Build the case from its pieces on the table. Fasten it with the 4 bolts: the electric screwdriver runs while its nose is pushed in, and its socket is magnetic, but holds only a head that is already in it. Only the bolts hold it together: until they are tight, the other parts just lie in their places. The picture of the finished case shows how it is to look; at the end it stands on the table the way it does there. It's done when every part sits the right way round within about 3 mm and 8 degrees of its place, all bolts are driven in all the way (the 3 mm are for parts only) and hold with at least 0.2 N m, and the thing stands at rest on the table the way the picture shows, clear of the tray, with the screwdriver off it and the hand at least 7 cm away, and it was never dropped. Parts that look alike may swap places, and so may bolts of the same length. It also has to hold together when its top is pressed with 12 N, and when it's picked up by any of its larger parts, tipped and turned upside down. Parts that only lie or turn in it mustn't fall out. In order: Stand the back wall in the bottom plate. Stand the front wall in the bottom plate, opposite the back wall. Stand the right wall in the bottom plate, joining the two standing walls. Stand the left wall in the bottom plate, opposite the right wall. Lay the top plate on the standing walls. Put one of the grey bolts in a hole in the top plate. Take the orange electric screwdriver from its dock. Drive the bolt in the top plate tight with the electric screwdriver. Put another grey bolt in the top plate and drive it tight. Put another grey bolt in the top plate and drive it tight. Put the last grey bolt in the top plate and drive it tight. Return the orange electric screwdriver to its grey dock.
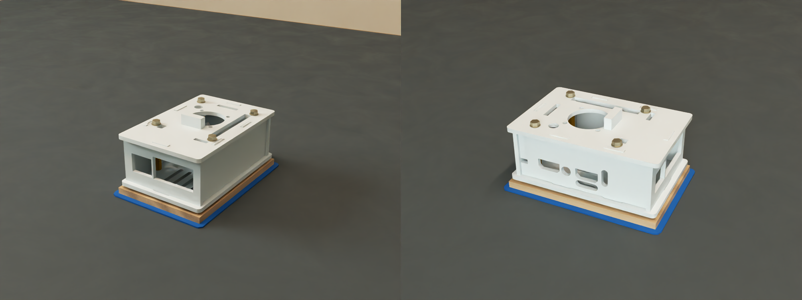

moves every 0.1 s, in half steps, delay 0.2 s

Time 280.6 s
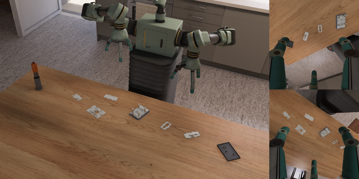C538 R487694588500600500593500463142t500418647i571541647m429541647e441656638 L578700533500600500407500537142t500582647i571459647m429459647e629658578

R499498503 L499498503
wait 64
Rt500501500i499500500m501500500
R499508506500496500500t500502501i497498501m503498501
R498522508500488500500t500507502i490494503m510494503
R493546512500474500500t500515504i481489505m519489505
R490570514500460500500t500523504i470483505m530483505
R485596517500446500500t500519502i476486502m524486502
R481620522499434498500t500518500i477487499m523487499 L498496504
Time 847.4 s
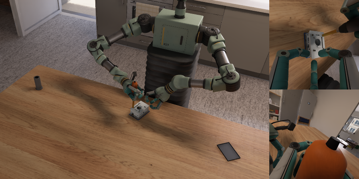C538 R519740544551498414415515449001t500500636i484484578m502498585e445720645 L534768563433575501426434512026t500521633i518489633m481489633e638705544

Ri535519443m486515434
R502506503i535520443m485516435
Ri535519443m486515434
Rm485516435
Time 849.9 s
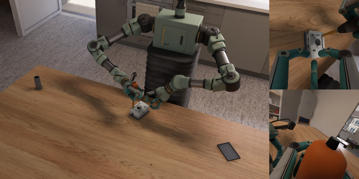C538 R519741544551498414415515449001t500500636i484483578m501498585e445721645 L534768563433575501426434512026t500521633i518489633m481489633e638705544

R502502503i536519442m485516435
R502498503i535520442m486515434
R502496503i535519443m485516435
R501496504i536519442m486515434
R503496505498498501500i535520443m485516435
R505496507498496501500i535519443m486515434
R507496507498492501500i536519442m485516435
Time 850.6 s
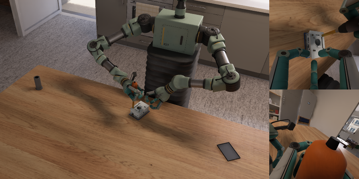C538 R518740544551498414415515449001t500500636i484483578m501498585e445720645 L534768563433575501426434512026t500521633i518489633m481489633e638705544

R507496507498490501500i535520443m486515434
Ri535519443m485516435
R503496505500494500500i536519442m486515434
Ri535520443m485516435
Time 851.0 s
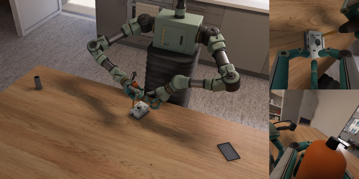C538 R519740544554497416417515446001t500500636i484483578m501498585e445721646 L534768563433575501426434512026t500521633i518489633m481489633e638705544

Ri535519443m486515434
R502494503i536519442m485515435
Ri535520443m486515434
R502492503i535519443m485515435
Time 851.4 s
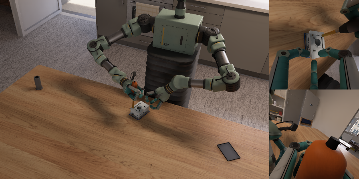C538 R519740544556497417418515444001t500500636i484483578m501498585e444721646 L534768563433575501426434512026t500521633i518489633m481489633e638705544

R501492502i536519442m486515434
R501490502i535520443m485515435
Ri535519443m486515434
R503488501i537519442m485515435
R503490501i535520443m486515434
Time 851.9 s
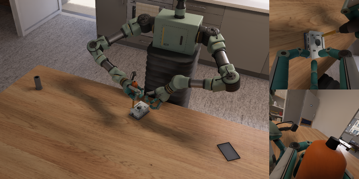C538 R519739545556496417418515444001t500500636i484483578m501499585e444721646 L534768563434575501426434512026t500521633i518489633m481489633e638705544

R503492501i535519443m485515435
Ri537519442m486515434
Ri535520443m485515435
Ri535519443m486515434
